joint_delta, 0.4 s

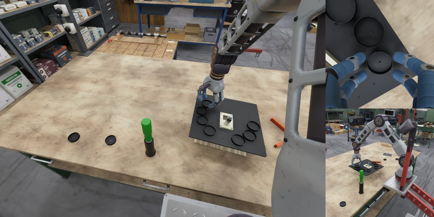R joints -8 38 104 0 38 -40, 831 81 113, 0 0 -100, 67 74 0, 46, tips 19 -31 146, 18 31 146, -18 31 146, -18 -32 146. Torso joints 405. Base. Head 12 48. Camera 291 206 614, 66 14 -74, 20 -98 0

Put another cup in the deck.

R432462537500502568503t500499500i500502500m500502500r500499500 B500500500
